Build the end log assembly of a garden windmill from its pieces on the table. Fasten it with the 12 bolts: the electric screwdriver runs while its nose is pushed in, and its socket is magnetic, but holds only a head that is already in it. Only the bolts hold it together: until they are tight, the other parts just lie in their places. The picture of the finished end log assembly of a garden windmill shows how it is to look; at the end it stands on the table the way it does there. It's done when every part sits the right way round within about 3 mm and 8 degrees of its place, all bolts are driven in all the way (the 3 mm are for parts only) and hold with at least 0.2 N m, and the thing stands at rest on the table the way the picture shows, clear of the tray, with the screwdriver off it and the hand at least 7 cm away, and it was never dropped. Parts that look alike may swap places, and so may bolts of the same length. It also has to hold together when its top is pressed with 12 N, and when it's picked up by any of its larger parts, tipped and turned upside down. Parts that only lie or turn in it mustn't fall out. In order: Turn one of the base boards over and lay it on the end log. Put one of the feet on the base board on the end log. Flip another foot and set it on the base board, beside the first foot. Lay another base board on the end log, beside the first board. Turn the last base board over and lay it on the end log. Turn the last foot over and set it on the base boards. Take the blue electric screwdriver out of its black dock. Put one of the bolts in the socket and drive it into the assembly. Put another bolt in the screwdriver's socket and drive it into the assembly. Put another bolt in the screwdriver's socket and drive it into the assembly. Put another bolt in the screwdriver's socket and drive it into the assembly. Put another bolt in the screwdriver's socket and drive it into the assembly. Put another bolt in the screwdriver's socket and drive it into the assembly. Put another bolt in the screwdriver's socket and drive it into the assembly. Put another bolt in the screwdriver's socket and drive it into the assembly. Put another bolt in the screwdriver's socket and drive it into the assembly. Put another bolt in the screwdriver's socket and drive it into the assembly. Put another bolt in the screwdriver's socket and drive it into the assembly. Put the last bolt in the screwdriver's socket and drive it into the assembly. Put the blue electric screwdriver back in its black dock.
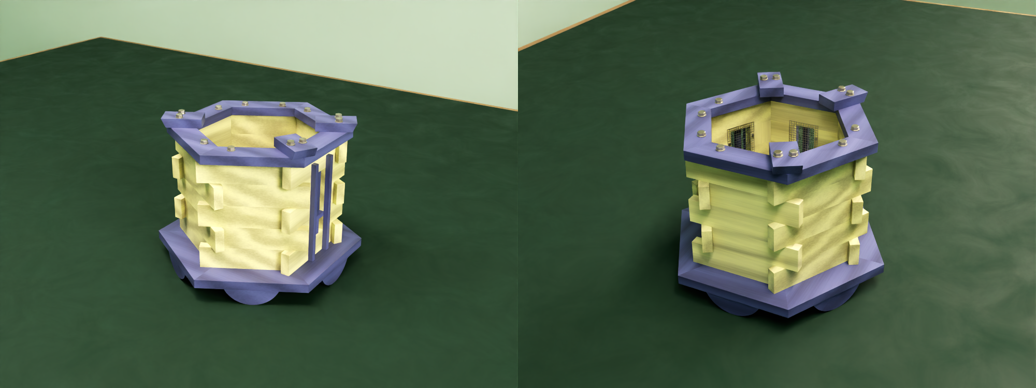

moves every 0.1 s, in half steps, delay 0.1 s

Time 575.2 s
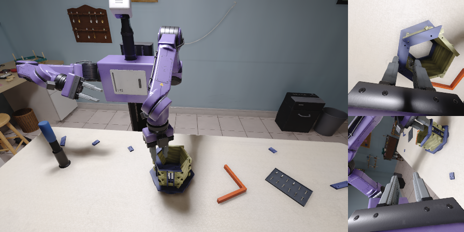C534 R425579406594534492466582453033e311571465 L489615359500600499590500544034e497528436

L611476505
L620484506
L624490507
L626494507
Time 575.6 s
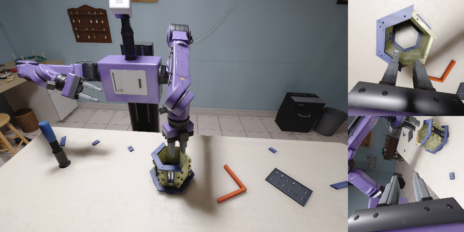C534 R425579406594534492466582453033e311571465 L506611359500600499590501544034e505526438

L628498509
L625502513500498500500
L621504516
L621504518
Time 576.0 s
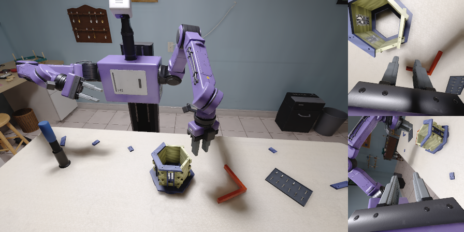C534 R425579406594534492466582453033e311571465 L527611361499600499589501545034e515527440

L622504523
L621508529
L622512533
L622516533500498498500
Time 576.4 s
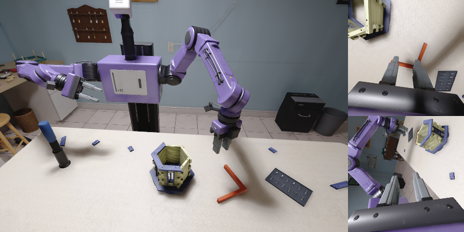C534 R425579406594534492466582453033e311571465 L547612365499600499589501545034e525529442

L626518533
L626520535
L625524541
L621526545
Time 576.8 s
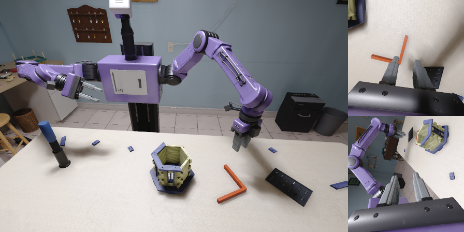C534 R425579406594534492466582453033e311571465 L568615371499600499589501546034e534533444

L618530548
L616534552
L613538554502498498500e556542519
L607544553
